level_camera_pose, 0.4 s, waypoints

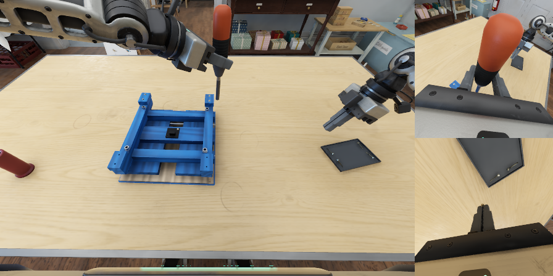R 385 376 340, -36 93 -5, -9 -9 -99, 2. L 34 188 384, 76 49 43, 49 0 -87, 36. Base. Head 0 52. Camera 453, 0 79 61, 100 0 0
R596594335464593495491491401002 L509547346576549543549500413036 B500500500 E500500

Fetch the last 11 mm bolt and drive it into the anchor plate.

R584591338448585493540516410000 L522543349576549543550500413026
